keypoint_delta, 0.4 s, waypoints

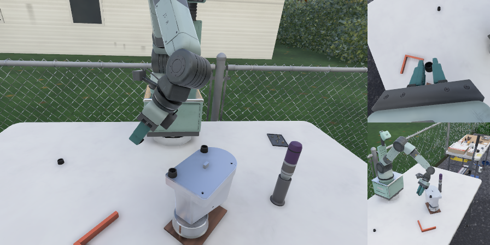R -109 283 472, -55 82 14, 25 0 97, 22. Camera 551, 2 45 89, 100 -4 0

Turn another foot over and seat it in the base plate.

R658546424437428495418428454
